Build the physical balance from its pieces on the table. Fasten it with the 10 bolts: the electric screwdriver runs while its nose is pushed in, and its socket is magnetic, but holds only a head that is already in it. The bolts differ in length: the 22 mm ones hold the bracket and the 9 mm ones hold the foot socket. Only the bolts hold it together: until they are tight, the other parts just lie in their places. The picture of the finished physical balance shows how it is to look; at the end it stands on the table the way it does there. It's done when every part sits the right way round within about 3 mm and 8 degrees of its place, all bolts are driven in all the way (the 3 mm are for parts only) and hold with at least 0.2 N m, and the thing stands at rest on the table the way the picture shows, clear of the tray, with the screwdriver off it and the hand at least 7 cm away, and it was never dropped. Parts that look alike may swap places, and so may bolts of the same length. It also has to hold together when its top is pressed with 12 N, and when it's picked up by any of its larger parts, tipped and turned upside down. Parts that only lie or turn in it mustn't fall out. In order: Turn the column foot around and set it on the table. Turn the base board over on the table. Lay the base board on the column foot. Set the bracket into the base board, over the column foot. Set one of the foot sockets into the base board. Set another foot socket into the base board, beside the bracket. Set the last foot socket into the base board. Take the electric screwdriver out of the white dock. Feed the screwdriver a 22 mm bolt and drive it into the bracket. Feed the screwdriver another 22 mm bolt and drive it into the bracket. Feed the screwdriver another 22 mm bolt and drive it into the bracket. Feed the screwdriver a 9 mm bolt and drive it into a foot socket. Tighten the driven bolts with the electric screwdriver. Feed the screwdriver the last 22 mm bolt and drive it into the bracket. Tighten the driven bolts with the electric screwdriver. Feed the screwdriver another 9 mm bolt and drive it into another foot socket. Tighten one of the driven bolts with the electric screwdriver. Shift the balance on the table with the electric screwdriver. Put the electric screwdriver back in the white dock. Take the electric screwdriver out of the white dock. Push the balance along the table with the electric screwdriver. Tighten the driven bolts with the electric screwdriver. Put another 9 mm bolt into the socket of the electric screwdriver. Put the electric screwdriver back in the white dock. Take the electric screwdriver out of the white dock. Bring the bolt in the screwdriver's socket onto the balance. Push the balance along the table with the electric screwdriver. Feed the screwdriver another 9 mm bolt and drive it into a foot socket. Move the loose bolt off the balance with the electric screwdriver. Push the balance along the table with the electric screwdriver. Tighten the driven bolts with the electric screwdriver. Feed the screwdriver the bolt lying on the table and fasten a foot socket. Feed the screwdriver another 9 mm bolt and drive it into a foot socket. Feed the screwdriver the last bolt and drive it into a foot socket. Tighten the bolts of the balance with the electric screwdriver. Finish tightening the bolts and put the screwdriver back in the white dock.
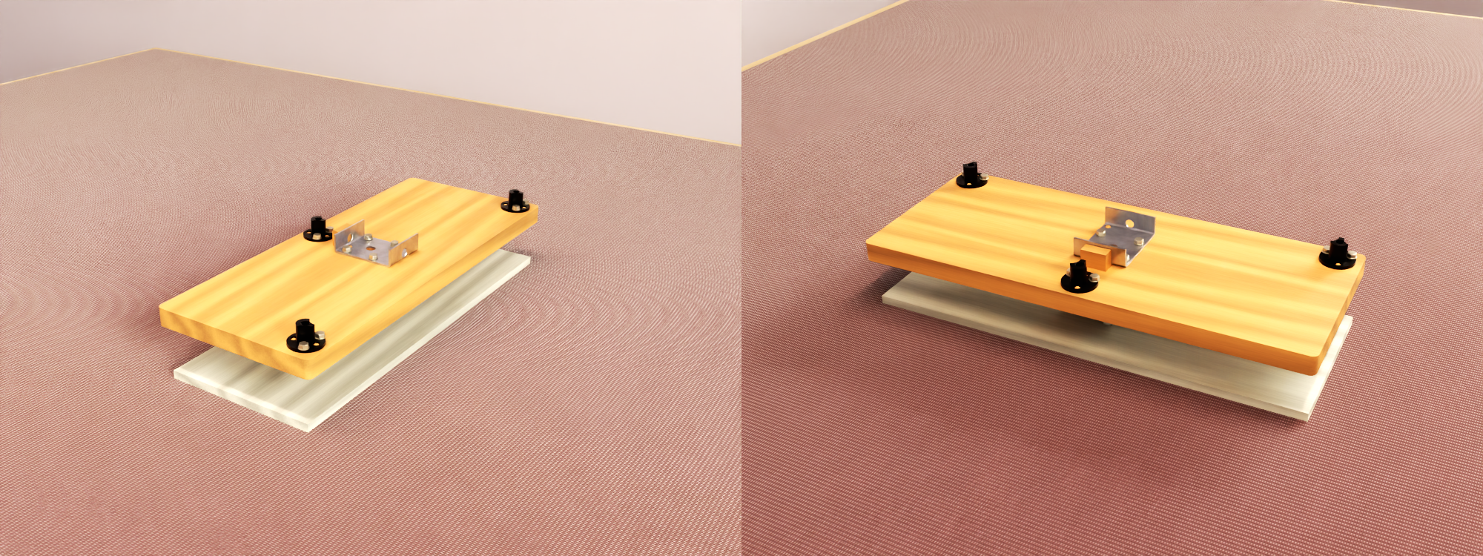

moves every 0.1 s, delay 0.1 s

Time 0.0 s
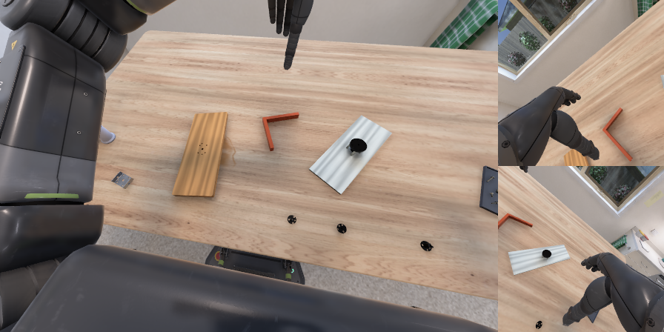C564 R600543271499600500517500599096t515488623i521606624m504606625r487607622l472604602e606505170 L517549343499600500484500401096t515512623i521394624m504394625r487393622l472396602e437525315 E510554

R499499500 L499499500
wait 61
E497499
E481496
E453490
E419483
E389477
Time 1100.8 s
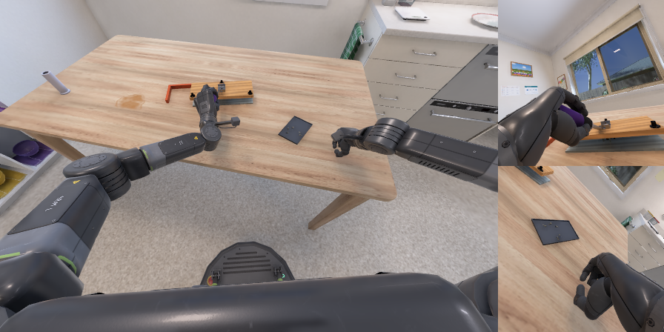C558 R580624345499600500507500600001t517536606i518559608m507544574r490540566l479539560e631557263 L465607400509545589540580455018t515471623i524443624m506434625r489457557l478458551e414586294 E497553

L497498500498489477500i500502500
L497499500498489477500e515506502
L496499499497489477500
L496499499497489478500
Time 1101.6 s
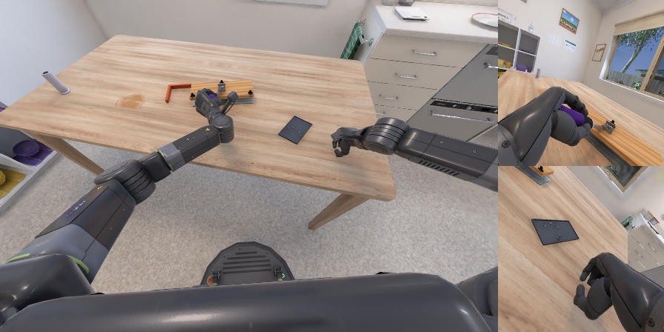C558 R580624345499600500507500600001t517536606i518559608m507544574r490540566l479539560e631557263 L463606400511541591589537473018t517471623i524442625m507433625r489457557l478458551e425592294 E497553

L499503498
L499504498e500498501
L498505497497500500500
L498505497
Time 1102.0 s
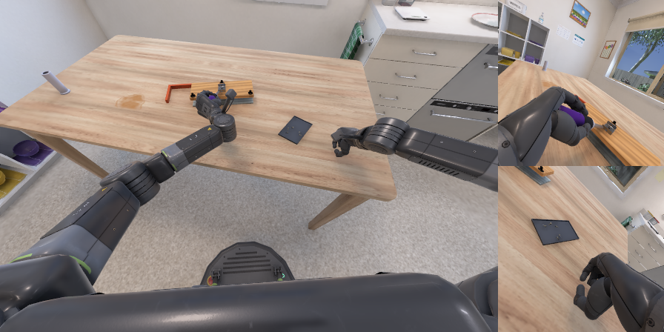C558 R580624345499600500507500600001t517536606i518559608m507544574r490540566l479539560e631557263 L463607400510539591593530477018t517471623i524442625m507433625r489457557l478458551e427593294 E497553

L498506497
L499505498
L498504498t494482493r501499499
hold
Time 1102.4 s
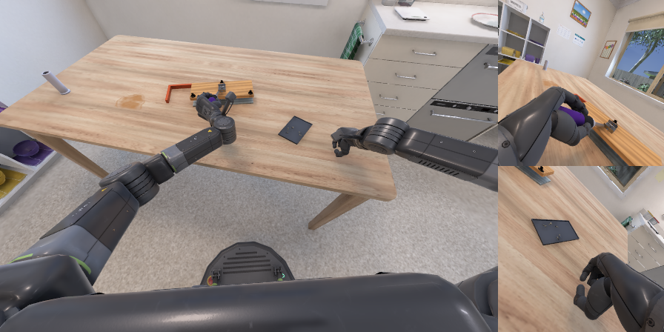C558 R580624345499600500507500600001t517536606i518559608m507544574r490540566l479539560e631557263 L462609399510539592593529477018t518470623i524441625m507433625r489458557l478458551e427594294 E497553

L499503499i499504498
hold
Lt493482494
hold
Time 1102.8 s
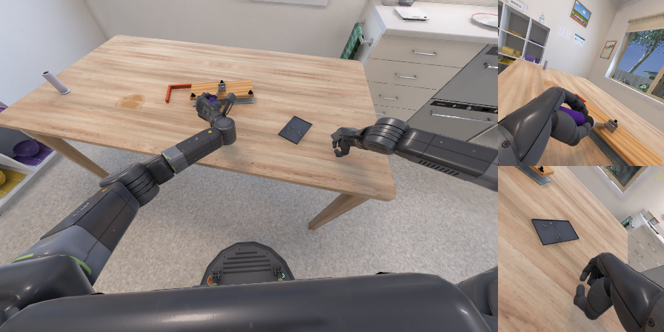C558 R580624345499600500507500600001t517536606i518559608m507544574r490540566l479539560e631557263 L462609399510539592593529477018t518470623i525441625m507433625r489457557l478458551e427594294 E497553

hold
hold
Lt492482493m498518492
hold
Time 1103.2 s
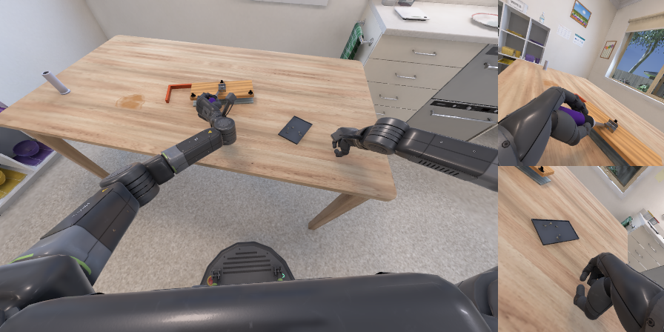C558 R580624345499600500507500600001t517536606i518559608m507544574r490540566l479539560e631557263 L462609399510539592593529477018t518470623i525441625m507433625r489457557l478458551e427594294 E497553

hold
hold
hold
hold
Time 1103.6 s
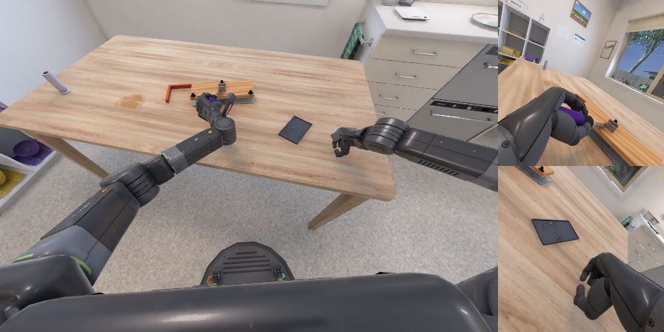C558 R580624345499600500507500600001t517536606i518559608m507544574r490540566l479539560e631557263 L462609399510539592593529477018t518470623i525441625m507433625r489457557l478458551e427594294 E497553

hold
Lt491483493
hold
hold
